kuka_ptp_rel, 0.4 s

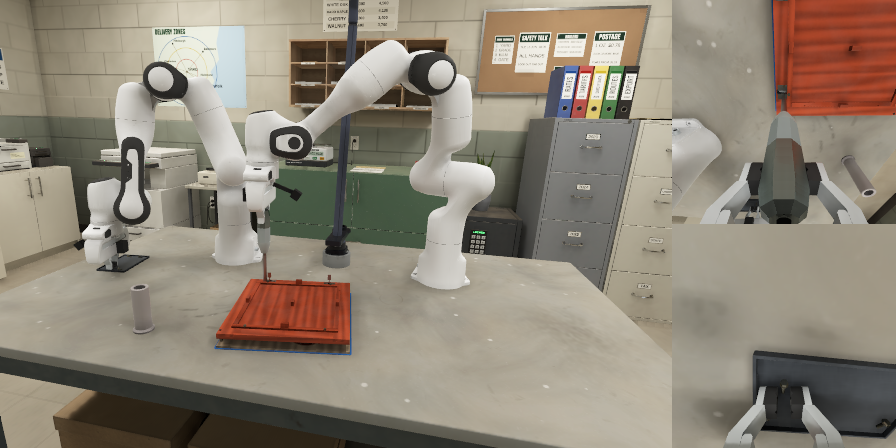R joints -62 22 1 153 -5 5 -160, 262 -705 15, 0 0 -100, -97 -23 0, 11. L joints 23 13 43 122 -13 49 -6, 299 -152 231, 1 0 -100, 98 18 1, 34. Camera 1290 263 494, -95 -20 -25, -21 98 3

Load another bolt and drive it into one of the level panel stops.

R: PTP_REL {A1 -0.29, A2 -1.36, A3 0.30, A4 0.42, A5 0.03, A6 0.92, A7 -0.03}
R: GRIP(0.0)
L: PTP_REL {A1 -0.64, A2 -2.02, A3 0.74, A4 -0.67, A5 2.01, A6 2.07, A7 -1.32}
L: GRIP(0.0)
